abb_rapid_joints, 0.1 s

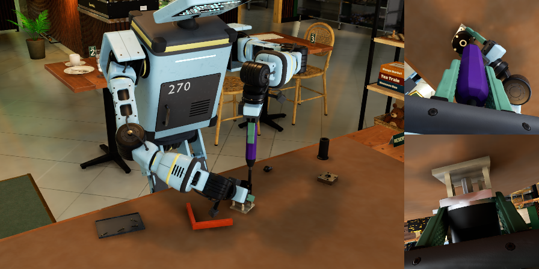R joints 73 20 -75 60 118 -69 86, 481 -18 47, -34 75 -57, -91 -41 0, 60. L joints 112 7 -87 76 93 -94 114, 512 -13 278, 0 -1 -100, 71 -71 0, 32. Torso joints 465. Camera 1559 -826 870, -78 47 -40, 52 86 -1
T_ROB_R: MoveAbsJ [73.3,20.2,-75.1,60.1,118.1,-68.9,85.7], vmax, fine, tool0;
T_ROB_R: g_MoveTo 59.8;
T_ROB_L: MoveAbsJ [112.2,7.4,-86.9,76.4,92.8,-93.6,114.1], vmax, fine, tool0;
T_ROB_L: g_MoveTo 32.3;
Set_torso [464.6];

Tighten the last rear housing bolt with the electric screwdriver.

T_ROB_R: MoveAbsJ [73.2,20.1,-75.2,59.9,117.9,-68.8,85.6], vmax, fine, tool0;
T_ROB_R: g_MoveTo 53.8;
T_ROB_L: MoveAbsJ [112.2,7.4,-86.8,76.9,92.8,-93.6,114.6], vmax, fine, tool0;
T_ROB_L: g_MoveTo 26.2;
